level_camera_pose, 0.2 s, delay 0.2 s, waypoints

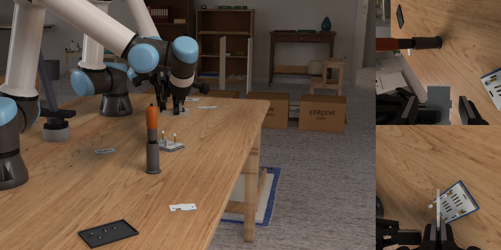R -38 371 1544, -12 78 61, 13 62 -77, 2. L -85 358 1589, 15 61 -78, -10 79 60, 50. Camera 524, 0 27 96, 100 0 0
R490593636488578561513562423002 L479589647515561422490579560050

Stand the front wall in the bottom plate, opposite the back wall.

R490593636489579560513561422000 L478587650515561422489579560050
